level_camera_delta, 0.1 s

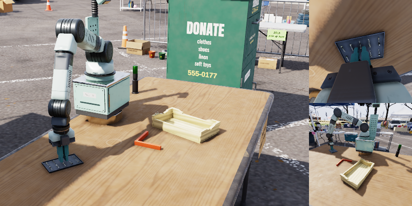R -367 739 1364, 0 100 0, -83 0 -55, 11. Camera 770, 1 34 94, 100 -2 0

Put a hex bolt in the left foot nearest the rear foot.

R499506500
